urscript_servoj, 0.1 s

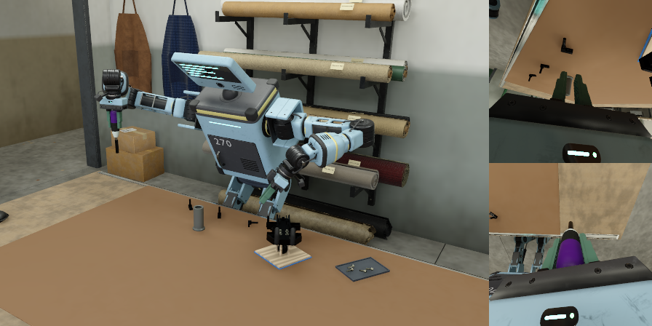R joints 138 70 -78 105 -76 114 -156, 441 -400 310, 2 1 -100, 26 -97 -1, 34. L joints 93 98 -73 131 104 -47 -31, 393 336 119, 32 -49 -81, 84 54 0, 15. Torso joints 358. Base. Camera 1860 1189 822, -80 -51 -31, -54 84 2
servoj([2.4095, 1.2134, -1.3611, 1.8360, -1.3196, 1.9955, -2.7141]) # right
rq_move(176) # right
servoj([1.6228, 1.7086, -1.2805, 2.2935, 1.8065, -0.8209, -0.5466]) # left
rq_move(220) # left
set_torso([0.358])
set_base([0.000, 0.000, 0.0000])

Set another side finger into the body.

servoj([2.4143, 1.2118, -1.3582, 1.8349, -1.3177, 1.9993, -2.7131]) # right
rq_move(254) # right
servoj([1.5351, 1.7268, -1.3921, 2.3119, 1.7952, -0.6066, -0.6438]) # left
set_base([0.000, 0.000, 0.0001])
